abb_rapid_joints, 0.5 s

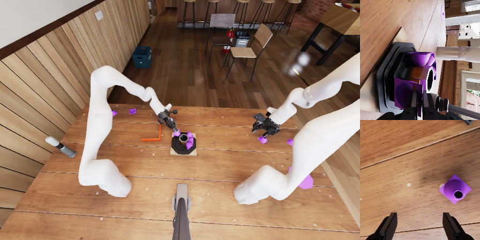R joints -37 31 -7 112 -7 42 20, 406 -489 94, 1 17 -99, -28 -95 -16, 67. L joints -7 68 -26 82 -29 77 50, 410 60 86, -64 -66 -40, -28 -28 92, 6. Camera -85 4 819, 62 3 -79, 5 -100 0
T_ROB_R: MoveAbsJ [-36.9,30.8,-7.3,112.3,-7.1,41.9,19.9], vmax, fine, tool0;
T_ROB_R: g_MoveTo 66.6;
T_ROB_L: MoveAbsJ [-7.4,67.8,-26.2,81.9,-28.8,77.3,50.1], vmax, fine, tool0;
T_ROB_L: g_MoveTo 5.7;

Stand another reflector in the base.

T_ROB_R: MoveAbsJ [-30.4,30.3,3.1,113.6,-2.6,36.3,5.4], vmax, fine, tool0;
T_ROB_L: MoveAbsJ [-7.4,67.8,-26.2,81.9,-28.7,77.4,50.1], vmax, fine, tool0;
T_ROB_L: g_MoveTo 0.0;
